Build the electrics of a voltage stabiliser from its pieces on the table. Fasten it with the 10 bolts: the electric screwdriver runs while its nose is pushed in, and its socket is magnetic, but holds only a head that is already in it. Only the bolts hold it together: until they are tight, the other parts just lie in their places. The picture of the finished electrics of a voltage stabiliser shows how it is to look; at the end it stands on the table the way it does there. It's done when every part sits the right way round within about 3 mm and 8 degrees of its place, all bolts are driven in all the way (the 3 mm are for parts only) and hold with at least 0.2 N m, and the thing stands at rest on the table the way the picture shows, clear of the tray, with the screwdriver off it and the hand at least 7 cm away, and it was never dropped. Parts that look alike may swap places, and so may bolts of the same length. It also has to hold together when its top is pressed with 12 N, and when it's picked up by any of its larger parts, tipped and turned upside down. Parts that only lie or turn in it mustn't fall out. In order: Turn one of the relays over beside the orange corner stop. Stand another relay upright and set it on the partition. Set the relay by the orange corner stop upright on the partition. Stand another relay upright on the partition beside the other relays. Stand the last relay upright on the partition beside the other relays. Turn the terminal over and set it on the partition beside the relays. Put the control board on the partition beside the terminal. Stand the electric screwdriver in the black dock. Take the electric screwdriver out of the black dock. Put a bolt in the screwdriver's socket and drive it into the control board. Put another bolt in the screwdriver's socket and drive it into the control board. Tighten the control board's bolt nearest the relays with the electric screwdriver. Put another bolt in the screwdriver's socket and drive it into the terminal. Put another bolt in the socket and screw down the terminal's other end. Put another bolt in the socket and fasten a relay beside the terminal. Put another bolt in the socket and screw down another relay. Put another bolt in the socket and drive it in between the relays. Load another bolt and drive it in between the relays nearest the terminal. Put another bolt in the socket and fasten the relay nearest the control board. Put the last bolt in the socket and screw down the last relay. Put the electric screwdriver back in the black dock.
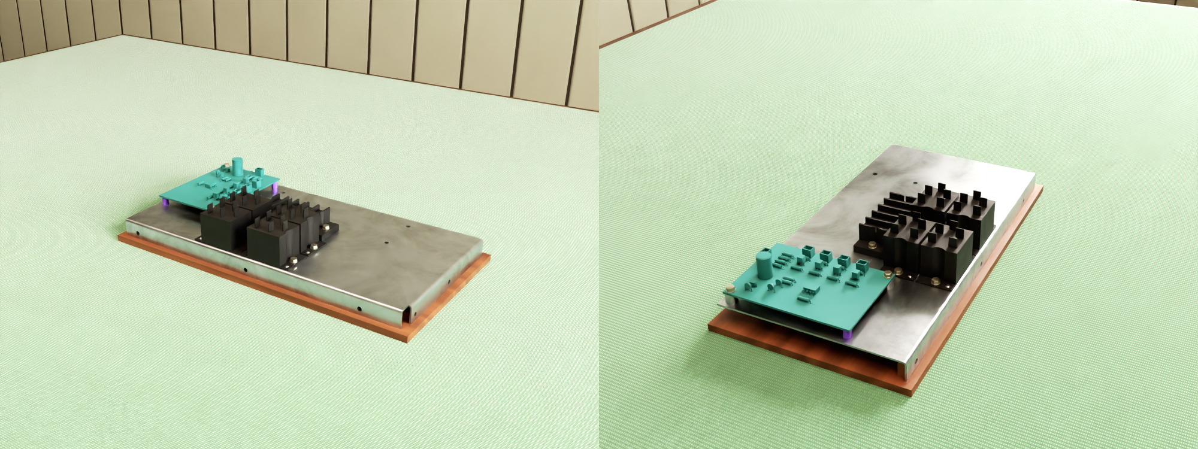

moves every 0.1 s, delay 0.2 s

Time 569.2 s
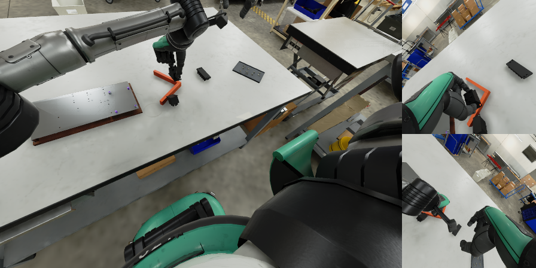C560 R528529358499600500431500572024t515520624i515574625m507544574r490540566l479540559e609521303 L491575358500600500555500416014t515473624i515433625m507455563r490457556l478458551e446531273 E470547

hold
Lt501484496
hold
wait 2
E512493
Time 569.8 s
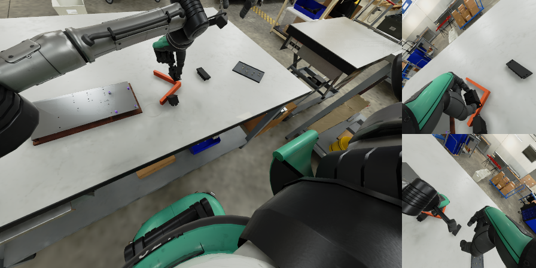C559 R528529358499600500431500572024t515520624i515574625m507544574r490540566l479540559e609521303 L491575358500600501555500416014t515473624i515433625m507455563r490457556l478458551e446531273 E470547

E538477
E572456
E600438
E613430
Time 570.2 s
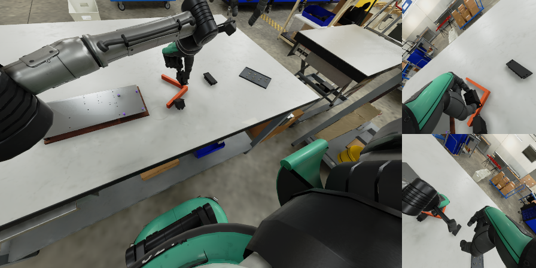C558 R534529356499600500434500575024t515520624i515574625m507544574r490540566l479540559e612521298 L497576358500600501551500414014t515473624i515433625m507455563r490457556l478458551e448531276 E472546

E606434
E580451
hold
hold
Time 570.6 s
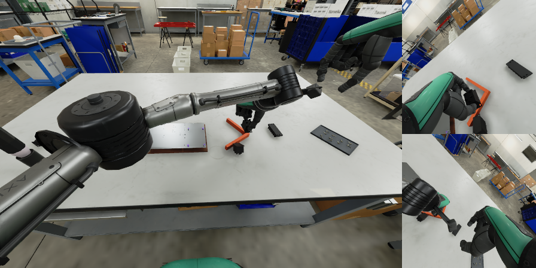C544 R586533325499600500475500597024t515520624i515574625m507544574r490540566l479540559e630526238 L554580343500600500507500400014t515473624i515433625m507455563r490457556l478458551e474536291 E500529

hold
hold
hold
hold
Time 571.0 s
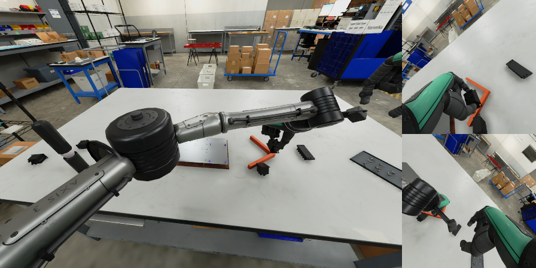C540 R596535315499600500486500599024t515520624i515574625m507544574r490540566l479540559e630527223 L566581336500600500496500400014t515473624i515433625m507455563r490457556l478458551e481537293 E506525

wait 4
L498499501500501500500
L490499505500505500500
L480499509500510500500
L473499512500515500500e460499515
L470498514500518500500
L470498514500519500500
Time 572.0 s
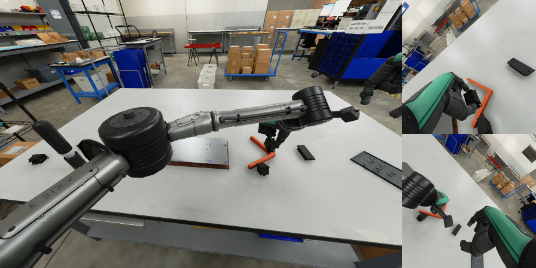C540 R596535315499600500486499599024t515520624i515574625m507544574r490540566l479540559e629527223 L562581338500600501489501401014t515473624i515433625m507455563r490457556l478458551e475538296 E506525

L472499513499520500500e459501507
L473499512499520500500
L474498513500519500500
L475498512500519500500
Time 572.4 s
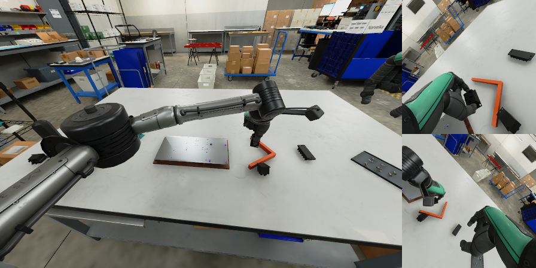C540 R596535315499600500486499599024t515520624i515574625m507544574r490540566l479540559e630527223 L550581344500600500462500407014t515473624i515433625m507455563r490457556l478458551e457538301 E506525

L476498512500519500500
L476497512500519500500t502485496
L476497512500520500500
L476497512500520500500
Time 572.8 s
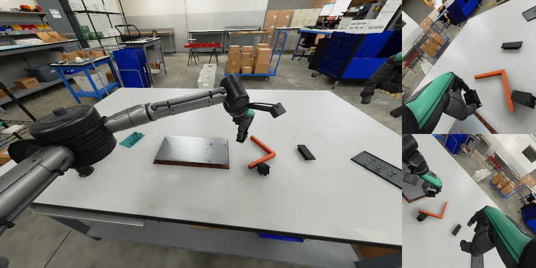C540 R596535315499600500486499599024t515520624i515574625m507544574r490540566l479540559e630527223 L540580349500600501438501421014t515473624i515433625m507455563r490457556l478458551e444539301 E506525

L476499512500519500500
L475499512500519500500e487502497
L475499512500520500500
L475498511500520500500
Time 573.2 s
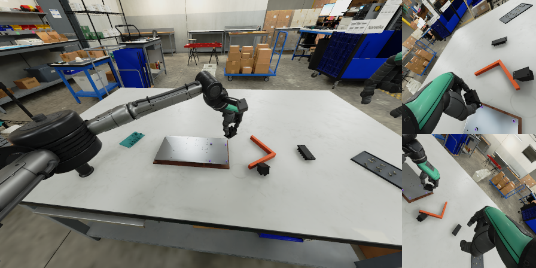C540 R596535315499600500486499599024t515520624i515574625m507544574r490540566l479540559e630527223 L530579354500600501419501442014t515473624i515433625m507455563r490457556l478458551e436541300 E506525

L474500511500519500500
L474499512500519500500
L473499512500520501500
L473501512500520501500
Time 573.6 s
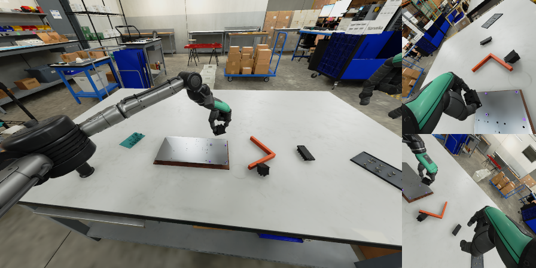C540 R596535315499600500486500599024t515520624i515574625m507544574r490540566l479540559e630527223 L521579359500600501407501464014t515473624i515433625m507455563r490457556l478458551e432543300 E506525

L474505512500519500500
L479514510500518500500
L485521508500516500500
L491524505500511501500
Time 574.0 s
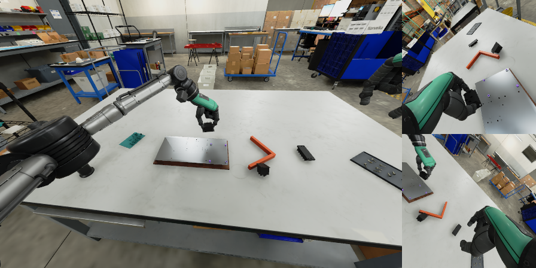C540 R596535315499600500486499599024t515520624i515574625m507544574r490540566l479540559e630527223 L509580364500600501400500491014t515473624i515433625m507455563r490457556l478458551e435544300 E506525

L496523502501506501500
L499519501
L499515501500501500500
L500508500
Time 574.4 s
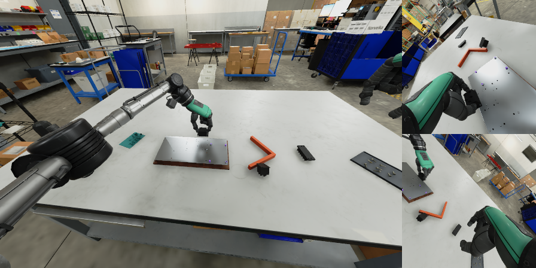C540 R596535315499600500486500599024t515520624i515574625m507544574r490540566l479540559e630527223 L504590367500600501401500512014t515473624i515433625m507455563r490457556l478458551e440546300 E506525

hold
hold
hold
hold
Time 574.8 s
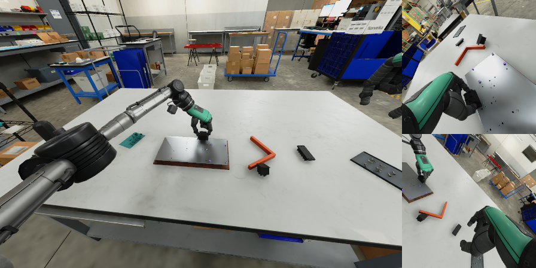C540 R596535315499600500486500599024t515520624i515574625m507544574r490540566l479540559e630527223 L504594367500600501401500513014t515473624i515433625m507455563r490457556l478458551e441548300 E506525

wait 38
L500500499
L499501497501500500500
L499501495
L499501495501500499500e489501499
L500501497
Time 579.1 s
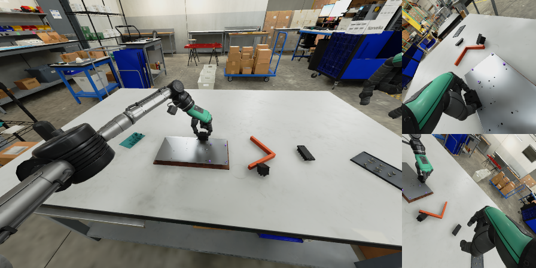C540 R596535315499600500486500599024t515520624i515574625m507544574r490540566l479540559e630527223 L503594366500600502401500512014t515473624i515433625m507455563r490457556l478458551e440549300 E506525

L500501499
L501501500
L500502500
hold
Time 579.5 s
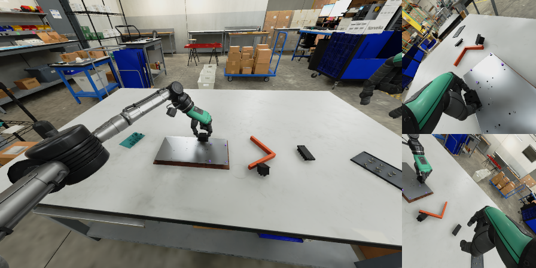C540 R596535315499600500486500599024t515520624i515574625m507544574r490540566l479540559e630527223 L504595365501600502401501512014t515473624i515433625m507455563r490457556l478458551e437549299 E506525

Lt501484495
hold
hold
L500500500
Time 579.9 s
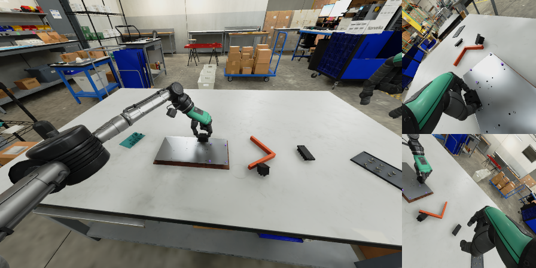C540 R596535315499600500486499599024t515520624i515574625m507544574r490540566l479540559e630527223 L504595365501600502401501512014t515473624i515433625m507455563r490457556l478458551e438549299 E506525

hold
Lt501485496
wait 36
Lt500491498i501509498
Lt500498500i500502500
Lt500501500i500499500
Lt500501500i500499500
Lt500502500i500498500
Lt500502500i500498500
Lt500503500i500496500
Li500497500
Lt500503500m500501505r500501502l500501501
Lm500501506r500502506l501502505
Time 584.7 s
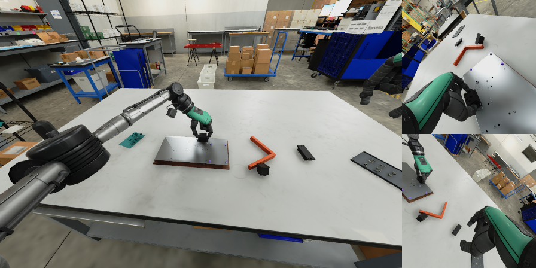C540 R596535315499600500486500599024t515520624i515574625m507544574r490540566l479540559e630527223 L504595365501600502401501512020t515477624i515429625m507455563r490457556l478458551e438549299 E506525

Lt500502500m500500506r500501505l500501504
Lm500500506r500501503l501502504
Lm500500505r500500502l501502503
Lm500501504r500500502l501501503
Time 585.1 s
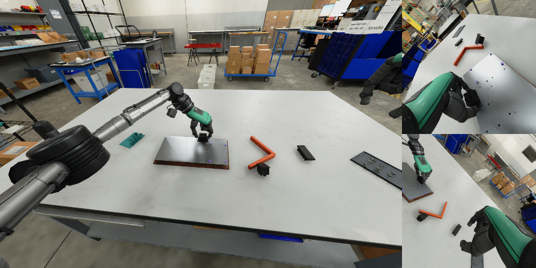C540 R596535315499600500486500599024t515520624i515574625m507544574r490540566l479540559e630527223 L504595365501600502401501512023t515479624i515427625m507456568r490459561l478460555e438549299 E506525

Lm500500502r500500502
Lr500500502
Lr500500502l500500501
Lr500500502l500500501
hold
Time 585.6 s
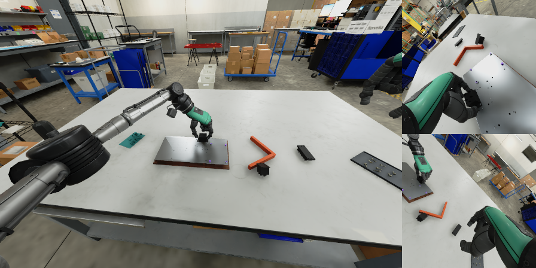C540 R596535315499600500486500599024t515520624i515574625m507544574r490540566l479540559e630527223 L504595365501600502401501512023t515480624i515427625m507456574r490459564l479461558e438549299 E506525

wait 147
L500493500
L500484500t500502500i500498500
L505476495502499500500
L512473488504499500500i500498500
L522479479507499499500
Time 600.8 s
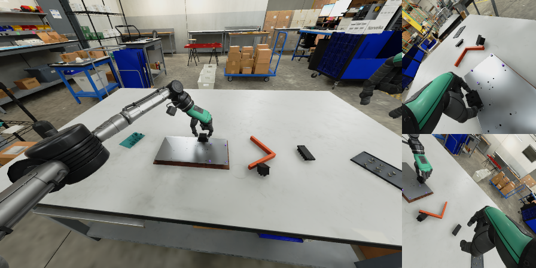C540 R596535315499600500486500599024t515520624i515574625m507544574r490540566l479540559e630527223 L504594365501600502401501512024t515480624i515427625m507456574r490459565l479461559e437548300 E506525

L532488471510499499500
L537496465512498499500e483502496
L539499463513498498500
L539499463514498498500
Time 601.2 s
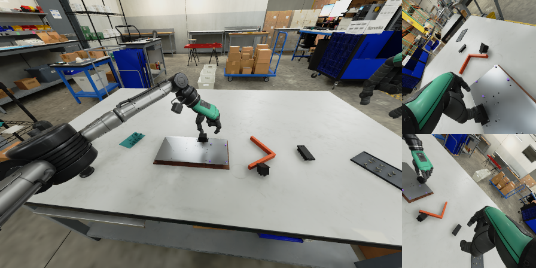C540 R596535315499600500486500599024t515520624i515574625m507544574r490540566l479540559e630527223 L512584358502599512401500511026t514482624i515424625m507456574r490459565l479461559e431548299 E506525

L540500463514498498500
L539500464515498499500
L539501465515498499500
L538501465514497499500e519498505
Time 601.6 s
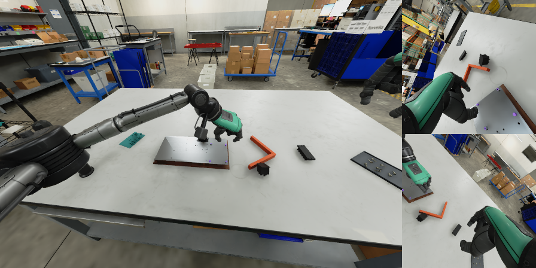C540 R596535315499600500486500599024t515520624i515574625m507544574r490540566l479540559e630527223 L527583345503596529400501508027t515482624i515424625m507456574r490459565l479461559e428548298 E506525

L536500466513497499500
L533500469512498499500
L531502472510499499500
L526506477508499500500
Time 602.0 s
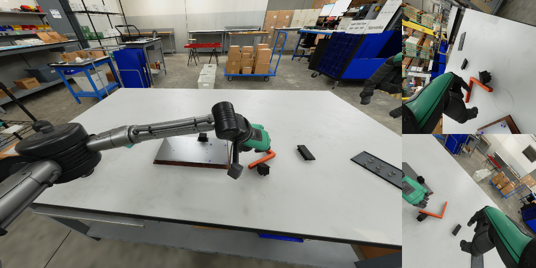C540 R596535315499600500486500599024t515520624i515574625m507544574r490540566l479540559e630527223 L544584329502586550400500504027t515482624i515424625m507456574r490459565l479461559e436547299 E506525

L520508482506499500500
L511512489
L504514495502500500500
L500511499
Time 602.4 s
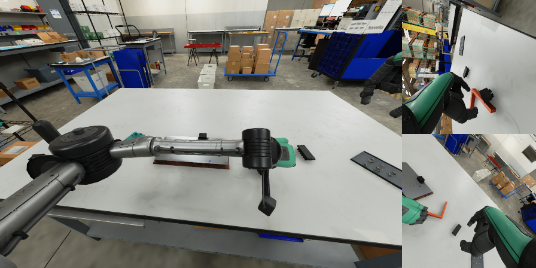C540 R596535315499600500486500599024t515520624i515574625m507544574r490540566l479540559e630527223 L555586319502580560400501502027t515482624i515424625m507456574r490459565l479461559e446550300 E506525

L500505500
hold
hold
hold
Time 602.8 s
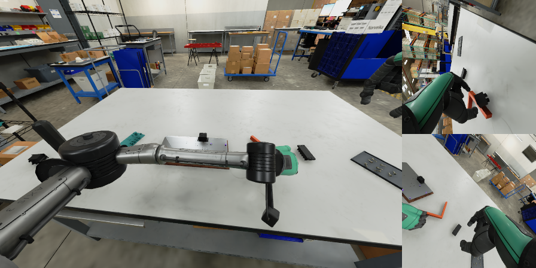C540 R596535315499600500486500599024t515520624i515574625m507544574r490540566l479540559e630527223 L557590318502579562400501502027t515482624i515424625m507456574r490459565l479461559e448553299 E506525

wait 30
L500503501t500498500i500501500
L500512504499500500500t501493499i501507499m500500499r500500499
L500518505t501487498i501513498m500500497r500500497l500499498
L500519506t500501500i500500501m500500501r500501501l500500501
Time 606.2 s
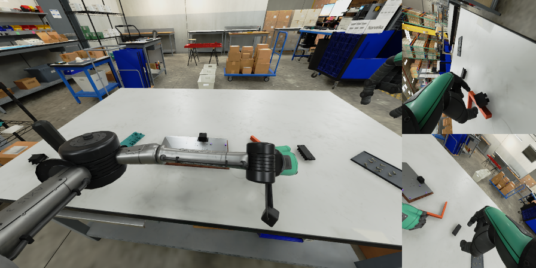C540 R596535315499600500486500599024t515520624i515574625m507544574r490540566l479540559e630527223 L557590318502579562400501502026t515481624i515424625m507456574r490459565l479461559e448553299 E506525

L500516505i499495501r500500502l500500501
L500513504t500508502i499493501m500500502r500500502e500502499
L500508503t500503501
hold
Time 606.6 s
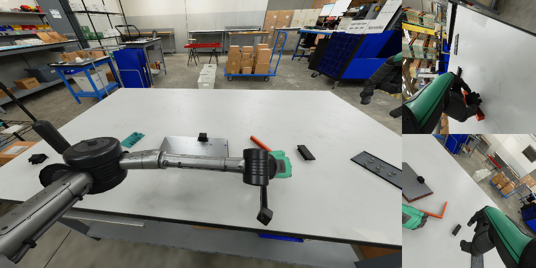C540 R596535315499600500486500599024t515520624i515574625m507544574r490540566l479540559e630527223 L557598321502579561400500502020t515477624i515428626m507456574r490460566l479461559e448556298 E506525

hold
Lt500496500i500503500
Lt500493500i500506500
hold
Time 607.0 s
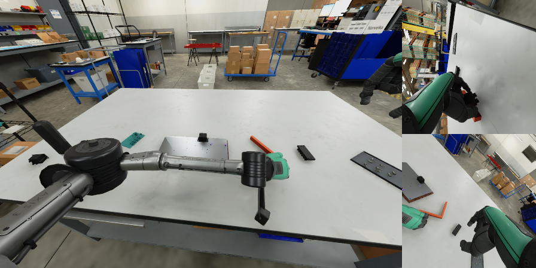C540 R596535315499600500486500599024t515520624i515574625m507544574r490540566l479540559e630527223 L557600322502579561400501502025t515481625i515426626m507456574r490460566l479461560e448556298 E506525

Lt500494500i500506500
Lt500495500i500506500
Lt500495500i500506500
Lt500496499i500504499
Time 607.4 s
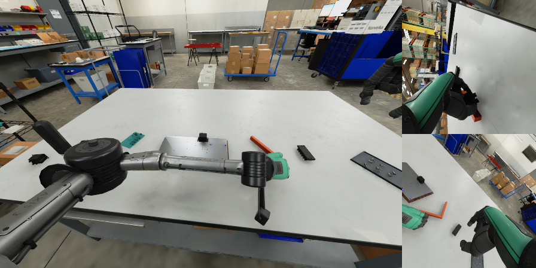C540 R596535315499600500486500599024t515520624i515574625m507544574r490540566l479540559e630527223 L557600322502579561400501502015t515474625i515432626m507456574r490460566l479461560e448556298 E506525

Lt501490497i502510497m500500498r500500498l500499498
Lt502483495i503516495m500500497r500500497l501500497
Lt502482494i503517494m500500497r500500497l501500497
Lt501482494i502518494m500500497r500500497l501500497
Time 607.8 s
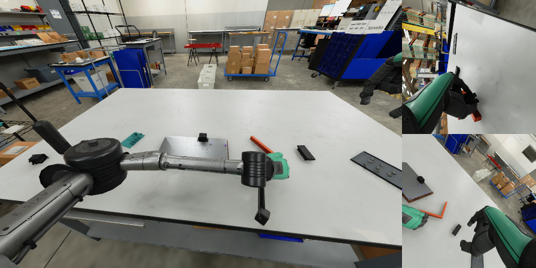C540 R596535315499600500486500599024t515520624i515574625m507544574r490540566l479540559e630527223 L557600322502579561400501502013t515472625i515434626m507456574r490460566l479461559e448556298 E506525

Lm500500497r500500497
Lt501482495m500500497r500500497l500500498
Lm500500497r500500497l500500498
Lm500500497l500500498
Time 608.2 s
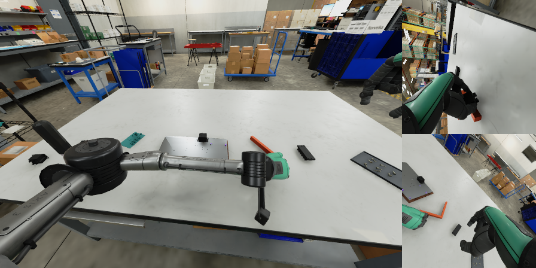C540 R596535315499600500486500599024t515520624i515574625m507544574r490540566l479540559e630527223 L557600322502579561400501502012t515472624i515434625m507456569r490460561l479461555e448556298 E506525

Lm500500497r500499497l500499498
Lm500500497
Lm500500497l500499499
Lm500499498r500499499l500499499
hold
Lr499499499l500499499
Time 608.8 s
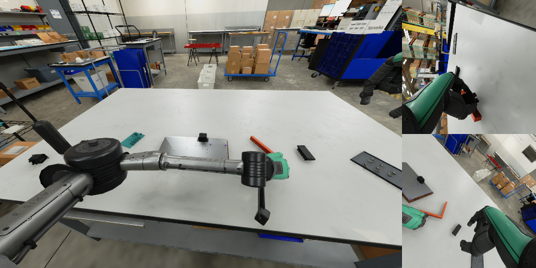C540 R596535315499600500486500599024t515520624i515574625m507544574r490540566l479540559e630527223 L557600322502579561400501502012t515472624i515434625m507456564r490459557l479459552e448556298 E506525

Lr499499499
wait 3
L500496500499500500500r500499500
L501487499497500500500
L501479500493500500500
L501475500487501501500
L501475501483502501500
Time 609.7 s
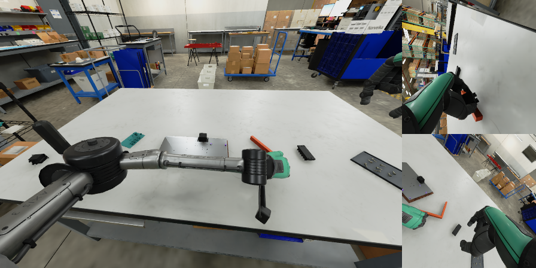C540 R596535315499600500486500599024t515520624i515574625m507544574r490540566l479540559e630527223 L557598321502580560400501502012t515472624i515434625m507455563r490457556l478458551e448555299 E506525

L504476498482503501500
L507482494481503501500
L509491489481503501500
L510501486481502501500
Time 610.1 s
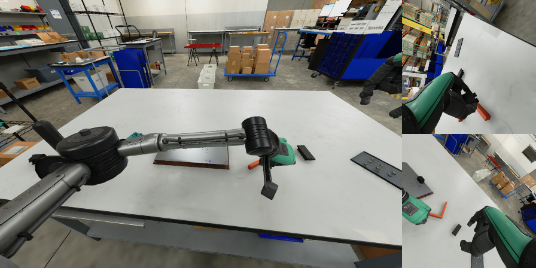C540 R596535315499600500486499599024t515520624i515574625m507544574r490540566l479540559e630527223 L557590321502590544400500504012t515472624i515434625m507455563r490457556l478458551e449550300 E506525

L510508485481502501500
L509514487483502501500
L507518491487502501500e511509497
L504521493492501501500
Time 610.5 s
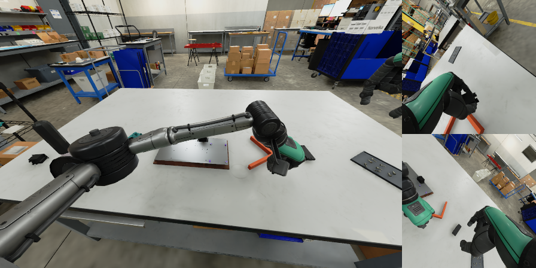C540 R596535315499600500486500599024t515520624i515574625m507544574r490540566l479540559e630527223 L562588314501599514400500508012t515472624i515434625m507455563r490457556l478458551e455551299 E506525

L502519496496500500500
L500514498
L500507499
hold
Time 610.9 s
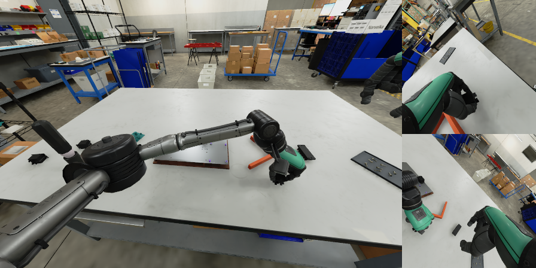C540 R596535315499600500486500599024t515520624i515574625m507544574r490540566l479540559e630527223 L564596311500600501400500510012t515472624i515434625m507455563r490457556l478458551e458555298 E506525

hold
L499500500
hold
hold
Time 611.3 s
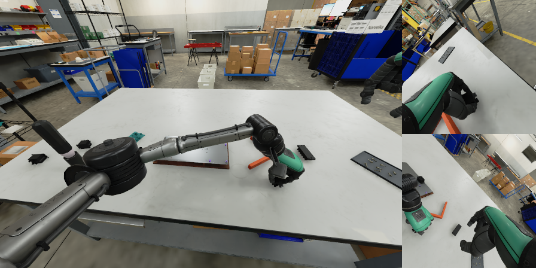C540 R596535315499600500486499599024t515520624i515574625m507544574r490540566l479540559e630527223 L564598311500600501400500510012t515472624i515434625m507455563r490457556l478458551e458556298 E506525

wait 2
L500501500
L500503500
L499505500
L499505499
L499505499
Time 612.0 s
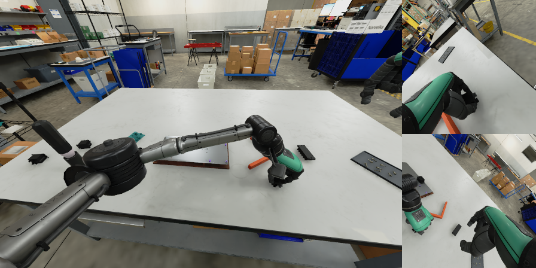C540 R596535315499600500486500599024t515520624i515574625m507544574r490540566l479540559e630527223 L564599311500600501400500510012t515472624i515434625m507455563r490457556l478458551e458556297 E506525

L500499500t501482495
L500499500
hold
hold
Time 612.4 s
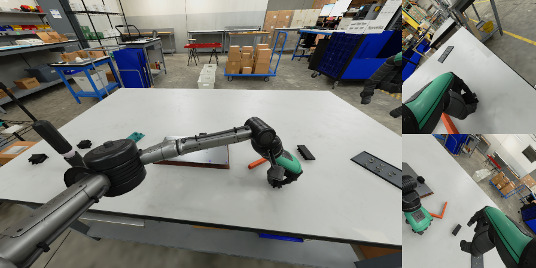C540 R596535315499600500486499599024t515520624i515574625m507544574r490540566l479540559e630527223 L563600311500600501400500510012t515472624i515434625m507455563r490457556l478458551e458557297 E506525

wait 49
Lt502482495
hold
hold
hold
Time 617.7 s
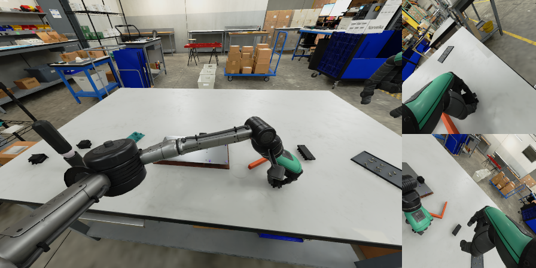C540 R596535315499600500486500599024t515520624i515574625m507544574r490540566l479540559e630527223 L563600311500600501400500510012t515472624i515434625m507455563r490457556l478458551e458557297 E506525

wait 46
Li503517495
hold
hold
hold
hold
hold
hold
hold
hold
hold
hold
hold
hold
hold
hold
hold
hold
hold
hold
hold
hold
hold
hold
hold
hold
Lt503482495
hold
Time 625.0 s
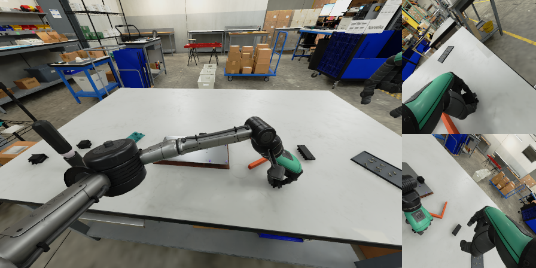C540 R596535315499600500486500599024t515520624i515574625m507544574r490540566l479540559e630527223 L563600311500600501400500510012t515471624i515434625m507455563r490457556l478458551e458557297 E506525

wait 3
Lt501482495
Lt501485496i502515496
Lt501494499i501506499
Lt500501500i500499500
Lt500501500
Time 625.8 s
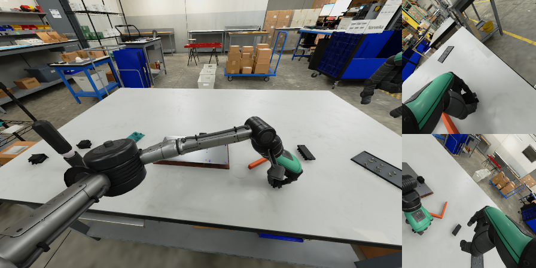C540 R596535315499600500486500599024t515520624i515574625m507544574r490540566l479540559e630527223 L563600311500600501400500510012t516471624i515434625m507455563r490457556l478458551e458557297 E506525

Lt500502500i500498500
Lt500502500i500498500
Lt500504500i500496500
Li500498500m500500501r500501501l500500501
Lm500501505r500502503l500502504
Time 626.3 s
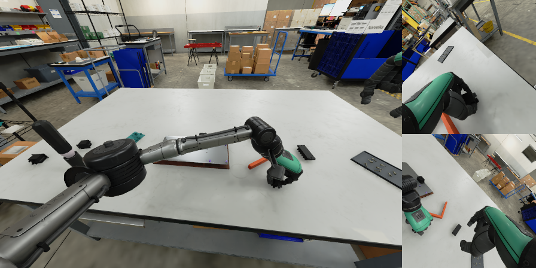C540 R596535315499600500486500599024t515520624i515574625m507544574r490540566l479540559e630527223 L563600311500600501400500510017t516475625i515431626m507455563r490457556l478458551e458557297 E506525

Lm499500506r500503504l500501503
Lm499500506r500501506l501502505
L499492500m500500506l500500503
L499482500i500499500m500501504r500501503l500500503
